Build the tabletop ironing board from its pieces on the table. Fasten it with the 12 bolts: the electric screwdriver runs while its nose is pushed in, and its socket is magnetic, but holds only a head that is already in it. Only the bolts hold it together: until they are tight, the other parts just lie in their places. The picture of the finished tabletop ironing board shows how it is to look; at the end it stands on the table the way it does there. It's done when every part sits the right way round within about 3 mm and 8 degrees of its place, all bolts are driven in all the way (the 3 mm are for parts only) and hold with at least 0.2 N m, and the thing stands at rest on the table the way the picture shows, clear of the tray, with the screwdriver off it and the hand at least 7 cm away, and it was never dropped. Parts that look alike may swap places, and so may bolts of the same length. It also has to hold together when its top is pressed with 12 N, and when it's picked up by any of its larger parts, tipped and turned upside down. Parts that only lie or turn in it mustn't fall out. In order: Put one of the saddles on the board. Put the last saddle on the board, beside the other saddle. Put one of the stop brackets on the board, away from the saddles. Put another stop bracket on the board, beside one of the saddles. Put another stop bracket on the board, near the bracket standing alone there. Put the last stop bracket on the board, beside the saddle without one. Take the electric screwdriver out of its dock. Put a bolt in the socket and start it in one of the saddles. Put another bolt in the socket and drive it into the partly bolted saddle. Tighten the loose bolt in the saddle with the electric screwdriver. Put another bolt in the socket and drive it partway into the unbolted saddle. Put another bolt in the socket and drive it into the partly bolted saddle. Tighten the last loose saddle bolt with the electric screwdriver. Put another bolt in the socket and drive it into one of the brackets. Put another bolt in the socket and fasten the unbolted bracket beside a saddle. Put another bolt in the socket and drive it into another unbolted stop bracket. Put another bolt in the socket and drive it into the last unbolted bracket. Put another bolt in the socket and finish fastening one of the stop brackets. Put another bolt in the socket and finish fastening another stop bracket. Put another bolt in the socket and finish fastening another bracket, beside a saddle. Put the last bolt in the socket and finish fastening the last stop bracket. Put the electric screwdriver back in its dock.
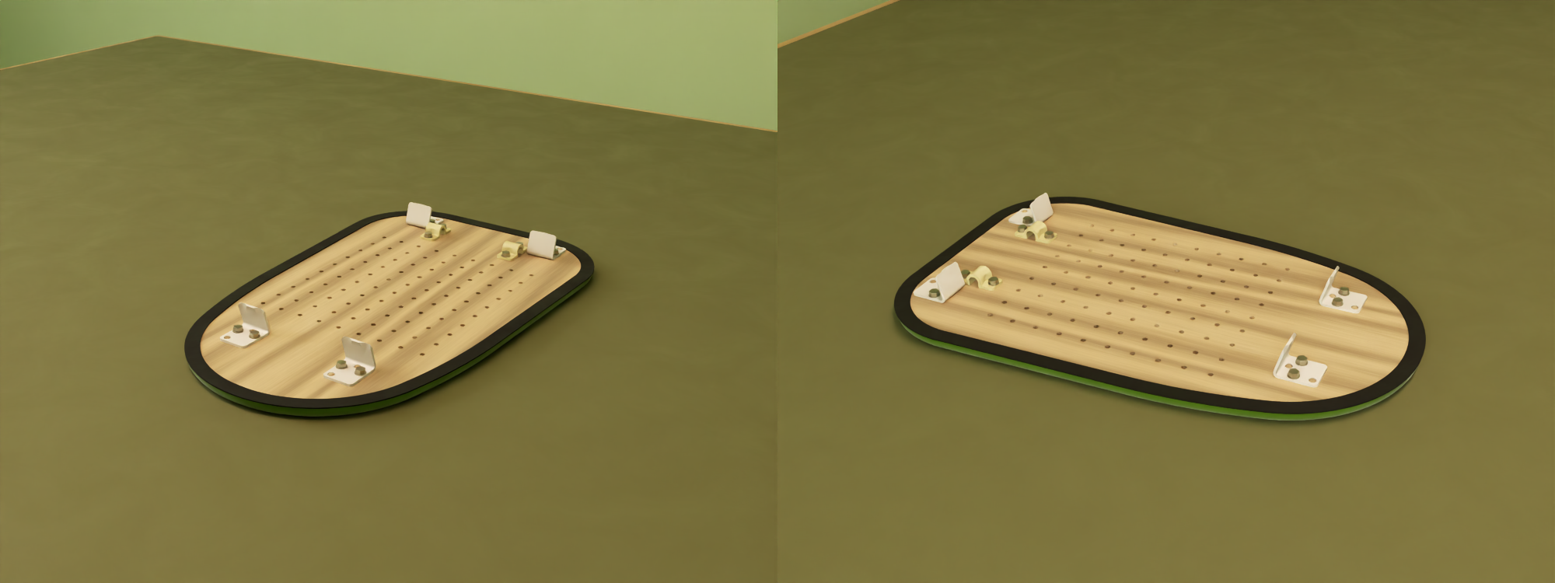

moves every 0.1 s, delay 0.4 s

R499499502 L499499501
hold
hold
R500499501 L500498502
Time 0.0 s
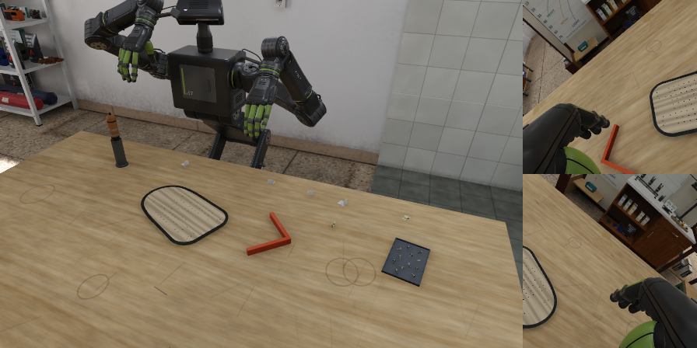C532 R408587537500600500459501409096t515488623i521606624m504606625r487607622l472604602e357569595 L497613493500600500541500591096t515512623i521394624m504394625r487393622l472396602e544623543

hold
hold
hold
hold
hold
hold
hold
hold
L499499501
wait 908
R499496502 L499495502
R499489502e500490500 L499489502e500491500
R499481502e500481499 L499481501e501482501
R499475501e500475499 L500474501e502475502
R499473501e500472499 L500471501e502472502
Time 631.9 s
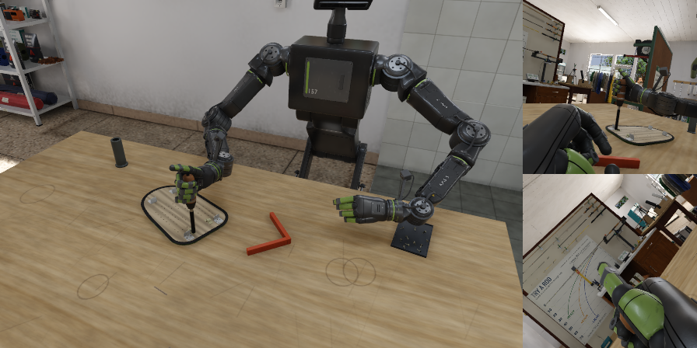C532 R455633436520494402403486481000t566595580i521540577m505534569r489535572l471549576e461641561 L554660457428543555569552550003t518466607i518440608m506456574r490460566l478461560e655623486

hold
hold
hold
hold
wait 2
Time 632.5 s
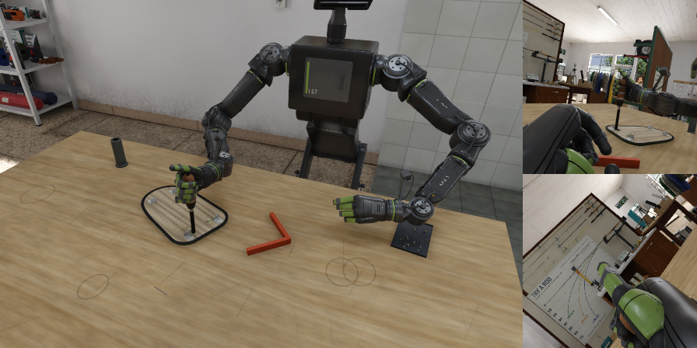C532 R455633436520494402403486481000t566595580i521540577m505534569r489535572l471549576e461641561 L554660457428543555569552550003t518466607i518440608m506456574r490460566l478461560e655623486

hold
hold
hold
hold
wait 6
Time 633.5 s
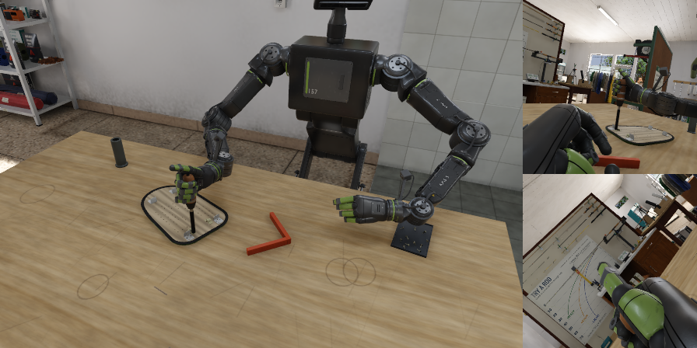C532 R455633436520494402403486481000t566595580i521540577m505534569r489535572l471549576e461641561 L554660457428543555569552550003t518466607i518440608m506456574r490460566l478461560e655623486

hold
hold
hold
hold
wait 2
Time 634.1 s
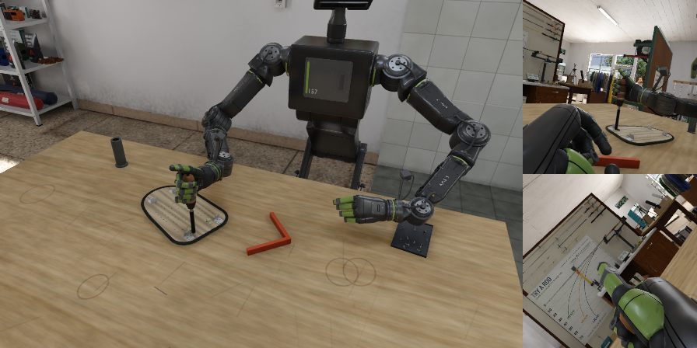C532 R455633436520494402403486481000t566595580i521540577m505534569r489535572l471549576e461641561 L554660457428543555569552550003t518466607i518440608m506456574r490460566l478461560e655623486

hold
hold
hold
hold
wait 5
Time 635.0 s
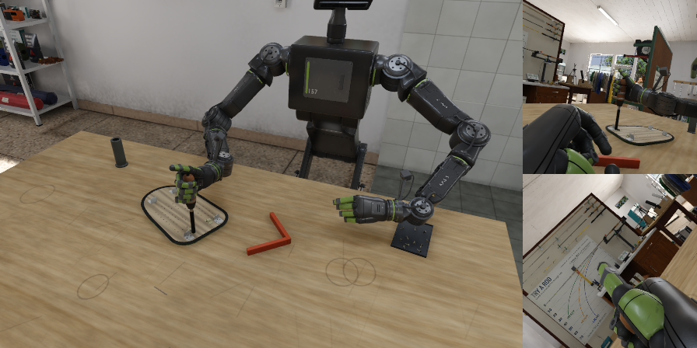C532 R455633436520494402403486481000t566595580i521540577m505534569r489535572l471549576e461641561 L554660457428543555569552550003t518466607i518440608m506456574r490460566l478461560e655623486

hold
hold
hold
hold
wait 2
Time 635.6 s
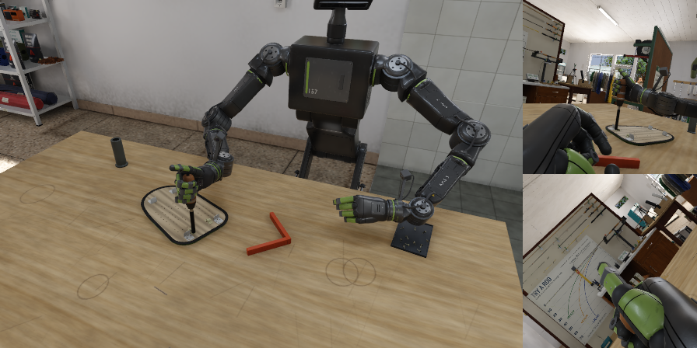C532 R455633436520494402403486481000t566595580i521540577m505534569r489535572l471549576e461641561 L554660457428543555569552550003t518466607i518440608m506456574r490460566l478461560e655623486

hold
hold
hold
hold
hold
